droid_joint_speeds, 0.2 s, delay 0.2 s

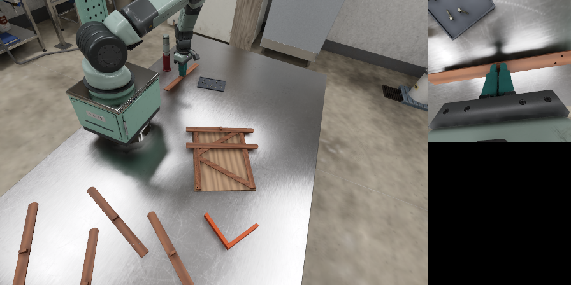R joints -59 62 34 104 -61 34 -41, 44 440 42, 0 0 -100, -11 -99 0, 7. Camera 527 -560 773, -16 64 -75, 92 37 12

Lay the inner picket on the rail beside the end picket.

[0.33, -0.33, -0.14, 0.45, -0.01, -0.26, 0.22, 1.00]
